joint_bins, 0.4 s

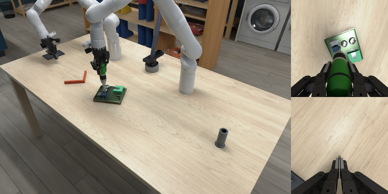R joints -68 55 -42 87 23 67 149, 401 -600 62, -12 33 -94, 81 58 11, 2. L joints 29 34 -20 84 12 64 28, 439 -4 191, 0 0 -100, -98 -19 0, 39. Camera 1103 898 831, -60 -52 -61, -66 75 0

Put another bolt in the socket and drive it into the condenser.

137 135 121 139 97 132 101 0 128 128 128 128 128 128 128 89
